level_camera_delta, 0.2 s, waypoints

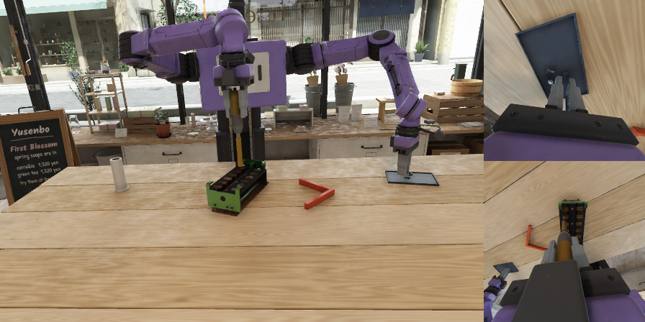R -25 190 884, 1 100 0, -95 1 31, 30. L 507 444 1024, 0 100 0, -68 0 -74, 12. Base. Camera 475, -2 35 94, 100 6 0

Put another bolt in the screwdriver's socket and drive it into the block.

R500499500499501499470 L501511500500500500499 B500500499
